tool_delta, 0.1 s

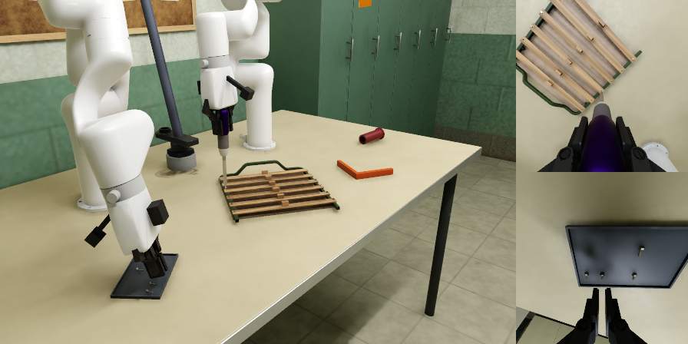R -207 458 690, 26 96 -5, 7 3 100, 8. L -102 297 1105, 7 100 -6, -54 -1 -84, 36. Camera 512, -1 37 93, 100 2 0

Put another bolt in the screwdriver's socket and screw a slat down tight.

R500500500500500500501 L501499504500500500464
